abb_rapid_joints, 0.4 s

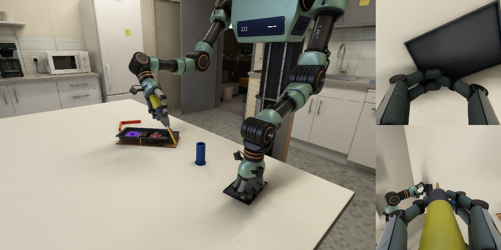R joints 32 -1 63 41 -95 94, 586 -77 988, -1 67 -75, 0 -75 -67, 28, tips 0 -24 145, 12 21 146, -12 21 146. L joints 16 3 58 4 -74 -18, 486 265 767, 0 -2 -100, -96 28 0, 0, tips 0 5 128, 12 -4 130, -12 -2 128. Torso joints 867. Base. Camera 984 568 1221, -59 -73 -35, -78 63 0
T_ROB_R: MoveAbsJ [32.5,-0.6,63.4,41.4,-94.6,93.8], vmax, fine, tool0;
T_ROB_R: g_MoveTo 28.0;
T_ROB_R: Set_thumb [0.0,-23.7,145.3];
T_ROB_R: Set_index [11.5,21.5,146.2];
T_ROB_R: Set_middle [-11.5,21.5,146.2];
T_ROB_L: MoveAbsJ [16.2,3.3,57.8,3.6,-74.0,-18.2], vmax, fine, tool0;
T_ROB_L: g_MoveTo 0.0;
T_ROB_L: Set_thumb [0.0,4.6,128.1];
T_ROB_L: Set_index [11.5,-4.1,129.5];
T_ROB_L: Set_middle [-11.5,-2.4,128.3];
Set_torso [867.5];
Set_base [0.0,0.0,0.0];

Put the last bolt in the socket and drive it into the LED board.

T_ROB_R: MoveAbsJ [32.4,-0.6,63.6,41.4,-94.7,93.9], vmax, fine, tool0;
T_ROB_R: g_MoveTo 13.1;
T_ROB_R: Set_thumb [0.0,-0.1,135.5];
T_ROB_R: Set_index [11.5,-0.2,137.6];
T_ROB_R: Set_middle [-11.5,3.5,139.3];
T_ROB_L: MoveAbsJ [14.6,3.5,63.7,3.7,-78.3,-17.8], vmax, fine, tool0;
T_ROB_L: Set_thumb [0.0,-3.7,122.7];
T_ROB_L: Set_index [11.5,3.9,125.6];
T_ROB_L: Set_middle [-11.5,3.2,125.4];
Set_base [-0.1,0.1,0.0];
